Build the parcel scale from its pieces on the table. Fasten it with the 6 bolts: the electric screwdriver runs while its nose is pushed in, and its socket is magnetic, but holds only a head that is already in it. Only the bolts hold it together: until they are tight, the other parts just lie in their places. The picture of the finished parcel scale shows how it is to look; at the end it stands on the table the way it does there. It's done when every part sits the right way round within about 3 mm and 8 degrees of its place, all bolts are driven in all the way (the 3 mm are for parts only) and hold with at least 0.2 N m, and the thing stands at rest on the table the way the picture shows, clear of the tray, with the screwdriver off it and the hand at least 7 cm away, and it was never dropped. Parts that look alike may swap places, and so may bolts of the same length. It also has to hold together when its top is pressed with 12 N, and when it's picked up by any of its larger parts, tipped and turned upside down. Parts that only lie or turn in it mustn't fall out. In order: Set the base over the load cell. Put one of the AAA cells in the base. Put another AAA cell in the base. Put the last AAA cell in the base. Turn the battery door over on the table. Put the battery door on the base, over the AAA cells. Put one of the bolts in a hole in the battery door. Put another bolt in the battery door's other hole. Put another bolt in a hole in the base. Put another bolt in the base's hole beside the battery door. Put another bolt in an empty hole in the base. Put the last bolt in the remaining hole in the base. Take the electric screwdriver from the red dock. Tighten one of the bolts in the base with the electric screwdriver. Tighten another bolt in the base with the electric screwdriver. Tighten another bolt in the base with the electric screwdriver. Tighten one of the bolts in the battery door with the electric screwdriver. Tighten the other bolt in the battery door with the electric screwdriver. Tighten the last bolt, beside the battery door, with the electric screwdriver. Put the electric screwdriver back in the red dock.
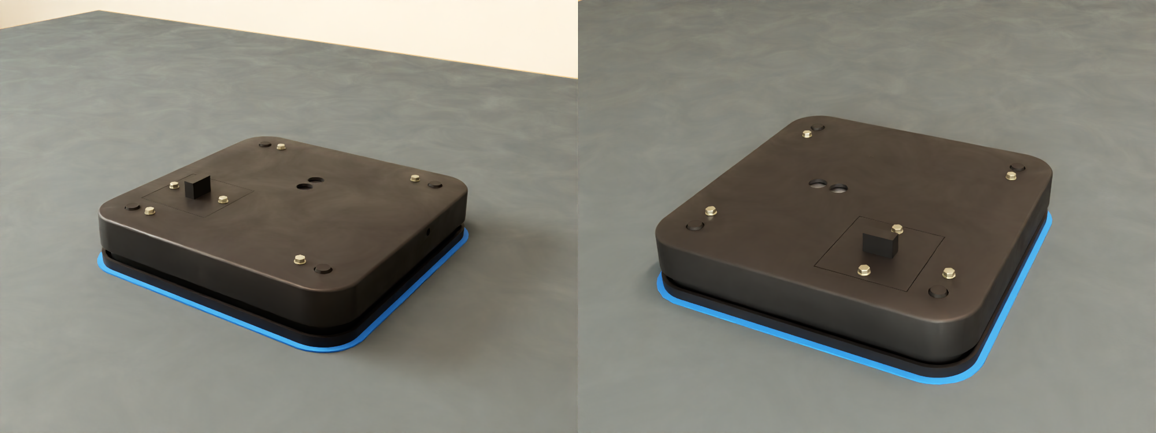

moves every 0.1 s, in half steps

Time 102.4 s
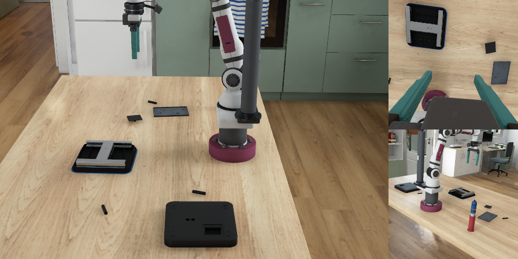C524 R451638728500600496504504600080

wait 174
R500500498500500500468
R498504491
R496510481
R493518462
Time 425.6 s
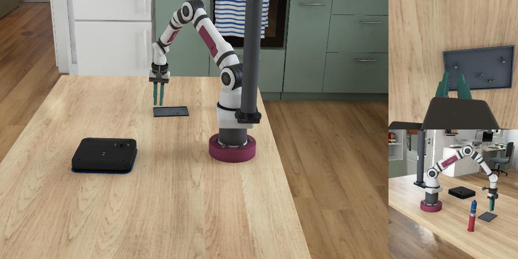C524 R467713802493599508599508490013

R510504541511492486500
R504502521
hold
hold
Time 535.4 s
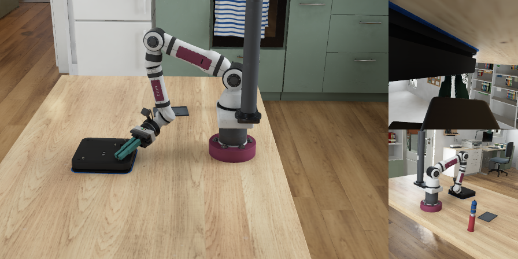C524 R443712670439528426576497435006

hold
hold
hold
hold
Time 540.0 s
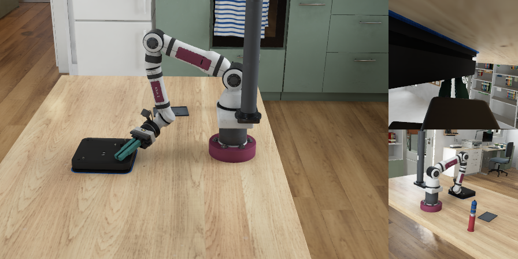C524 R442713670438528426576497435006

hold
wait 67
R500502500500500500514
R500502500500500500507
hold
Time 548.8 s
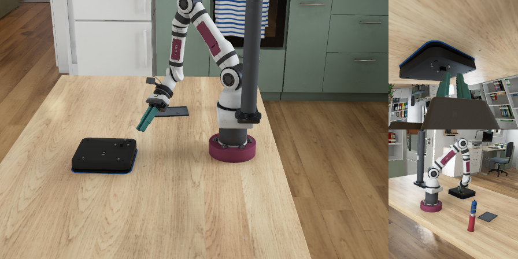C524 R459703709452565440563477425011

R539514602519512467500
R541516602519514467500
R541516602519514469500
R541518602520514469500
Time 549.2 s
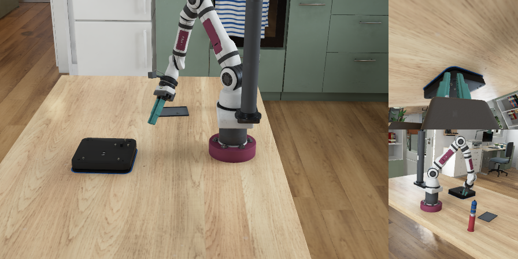C524 R468705730463580453550474417011

R540518604520514469500
R538516604522516470500
R539516602522516472500
R539518602522516474500
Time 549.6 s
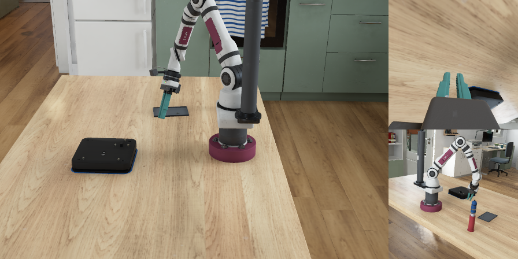C524 R475708750476591467536477409011

R541518602524516474500
R541518602524516474500
R538518604524516474500
R536516605525516477500
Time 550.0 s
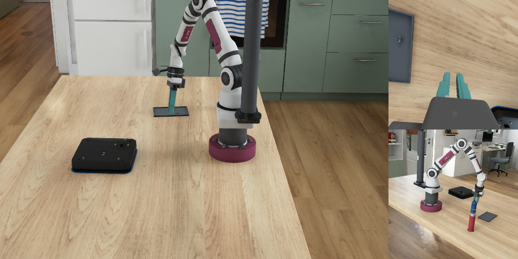C524 R483711770490598483522485404011

R533514607525516478500
R530514596524516480500
R524512584522514482500
R518508563517510487500
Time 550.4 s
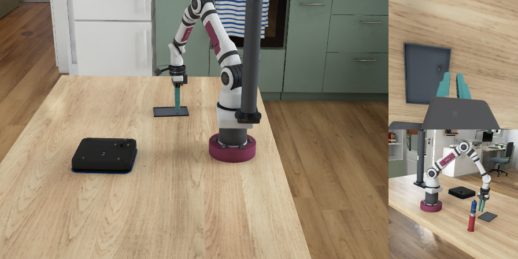C524 R489713789502600498510498400011

R512504541512506492500
R506504522
hold
R502500502
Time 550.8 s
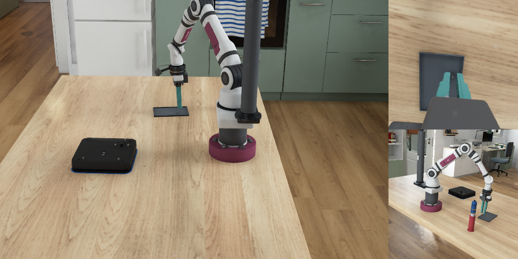C524 R491714795505600503507502400011

hold
hold
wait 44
R498502500500500498505
R494504499
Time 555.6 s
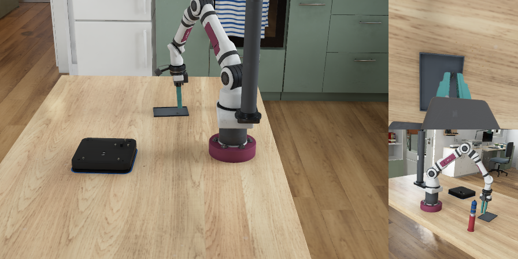C524 R491714795506600503507503400015

R490510498500502500500
R488516498500502500497
R486520497500502500500
R484522499500502500500
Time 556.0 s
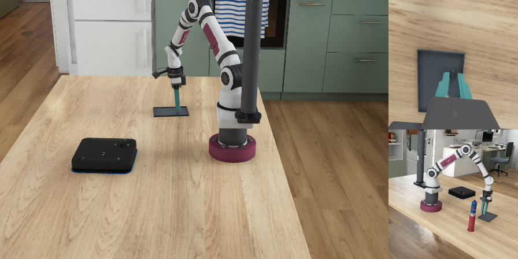C524 R488717794507600503506503400013

R488522500
R494520501
R498514500
R498510500
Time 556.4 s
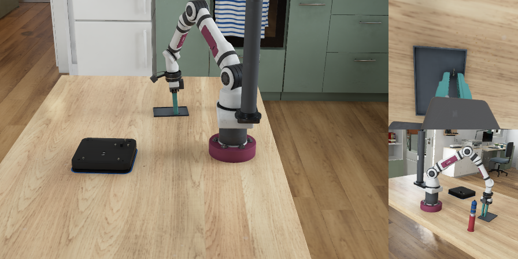C524 R487721794507600503505502400013

hold
hold
R500502500500500502487
hold
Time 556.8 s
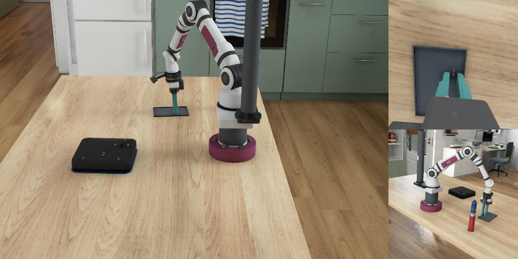C524 R487721794506600503505503400013

R500502500500500500500
hold
hold
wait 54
R500498500
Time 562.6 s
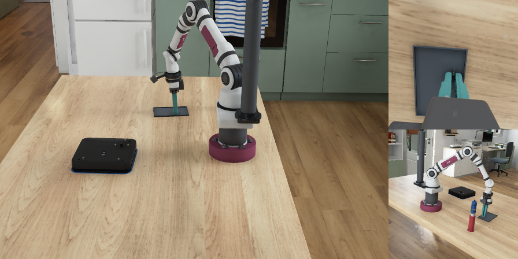C524 R487721794506600503505503400006

R500492500
R500482500
R500472498
R492466490496496501500
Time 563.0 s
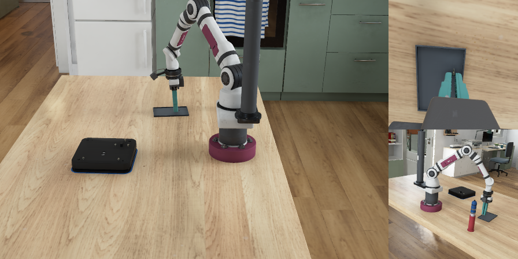C524 R486717794506600503505503400006

R482464480489492504500
R465470460480486508500
R450476443473478511500
R437480428468472516500
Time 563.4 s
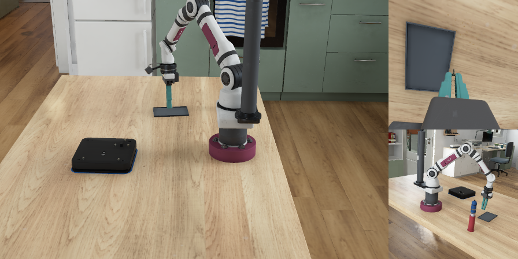C524 R479711786501599490518490402006

R430484421463470519500
R427486418463470523500
R427486416462470525500
R427486416464470527500
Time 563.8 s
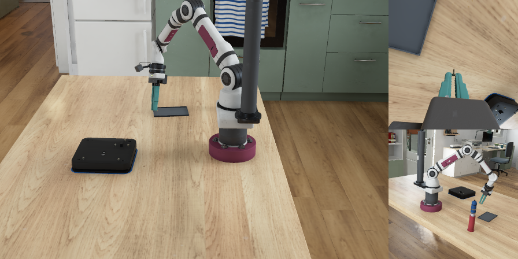C524 R464708769491593465541471414006

R425484415465472530500
R425484415467474532500
R425484415469476532500
R425486415469478534500
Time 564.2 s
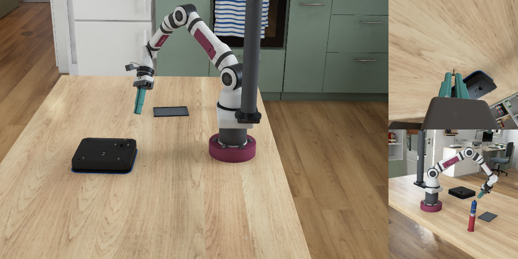C524 R449705753481580443563465431006

R427488416470478535500
R429492416470480535500
R432494415472482537500
R432498415472484537500
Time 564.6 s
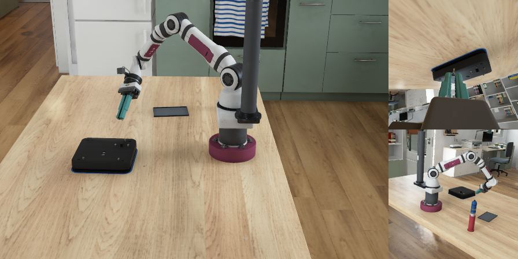C524 R434704736474562426580471448006

R434502415474486538500
R433506417476488538500
R435510417476490540500
R442514423478492536500
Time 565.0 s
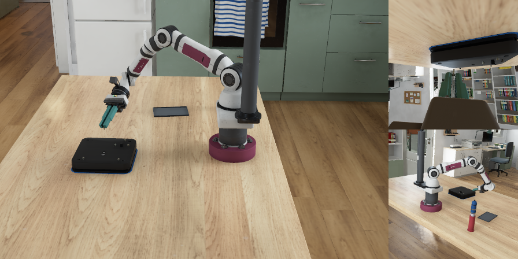C524 R421706719468540414590486460006

R450516433481496531500
R463514450485498523500
R476510467491500516500
R487506483496500509500
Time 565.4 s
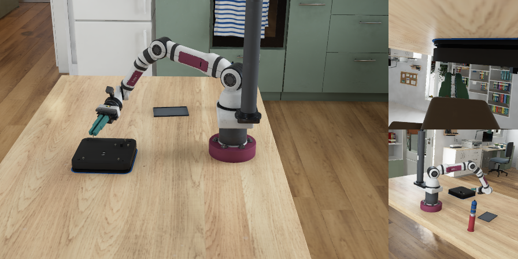C524 R414709709465528411593496462006

hold
hold
hold
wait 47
R500504502
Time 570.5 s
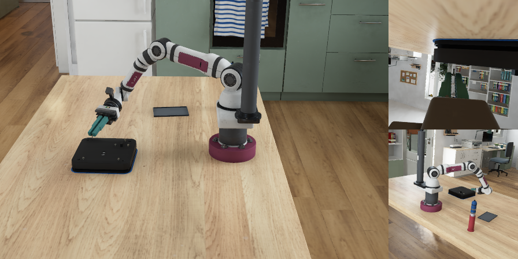C524 R414709709465527410593497463006

R497510504
R497512504
R500508502
R500506500
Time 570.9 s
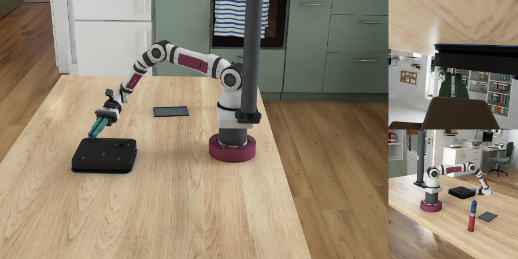C524 R413711710465527410593497463006

hold
R500504498
hold
hold
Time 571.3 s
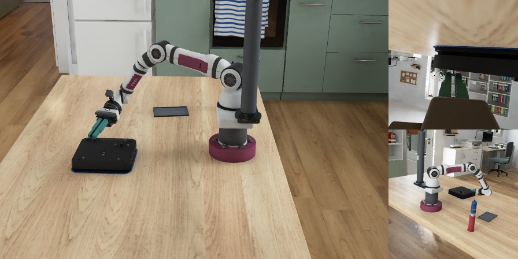C524 R413712709465527410593497463006

R500500502
hold
R500502500
hold
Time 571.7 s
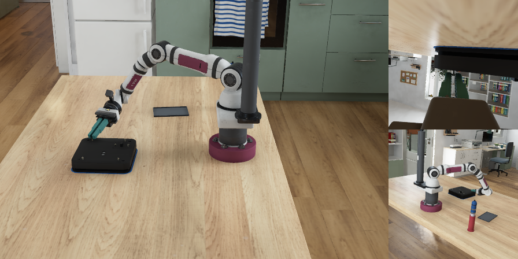C524 R413712710465527410593497463006

hold
hold
hold
hold
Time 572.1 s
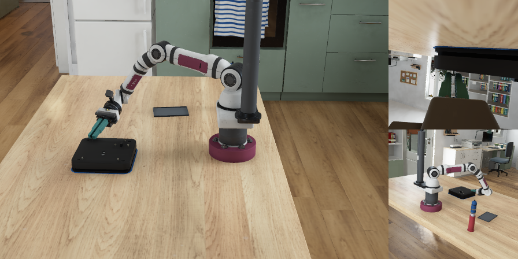C524 R413712710465527410593497463006

hold
hold
hold
hold
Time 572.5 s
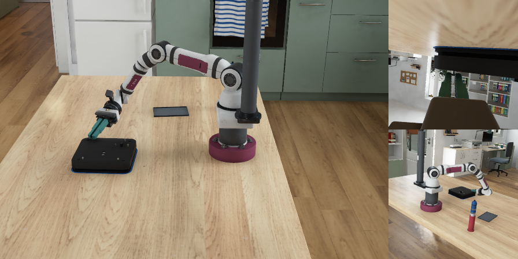C524 R413712710465527410593497463006

hold
hold
hold
hold
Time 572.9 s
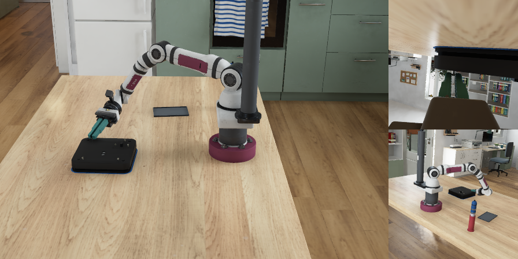C524 R413712710465527410593497463006

hold
hold
hold
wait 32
R500502500
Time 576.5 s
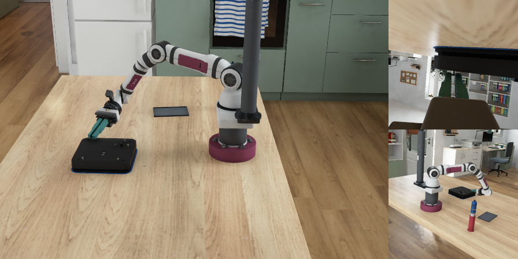C524 R413712710465527410593497463006

R500506500
R500508500
hold
hold
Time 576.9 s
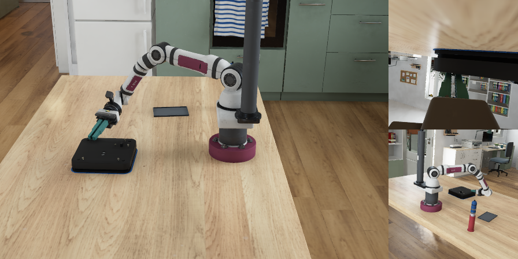C524 R413713709465527410593497463006

hold
hold
hold
hold
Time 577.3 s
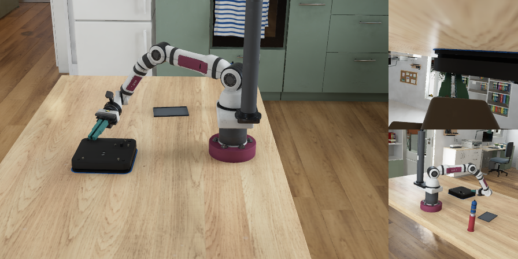C524 R413713709465527410593497463006

hold
hold
hold
hold
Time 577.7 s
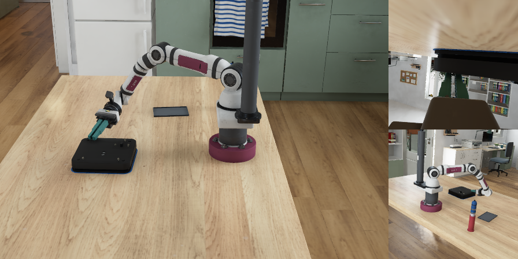C524 R413713709465527410593497463006

hold
hold
hold
hold
hold
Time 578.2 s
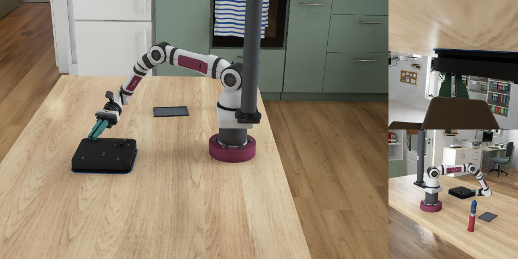C524 R413713709465527410593497463006

hold
hold
hold
hold
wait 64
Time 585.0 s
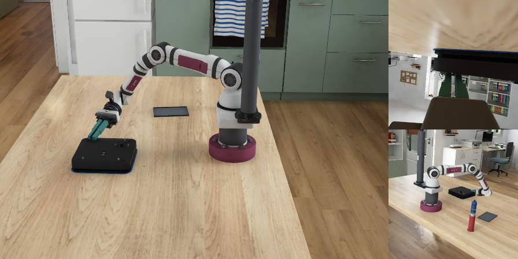C524 R413713709465527410593497463006

hold
hold
R500502500500500500514
R500502500500500500507
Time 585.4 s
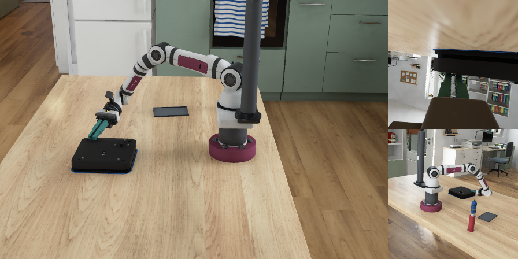C524 R413713709465527410593497463014

hold
R500500500
hold
hold
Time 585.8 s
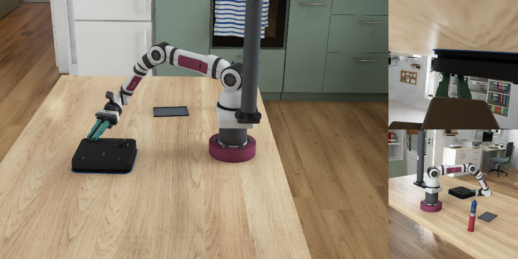C524 R413713709465527410593497463013

R500498500
R500492500
R500486500
R500476502
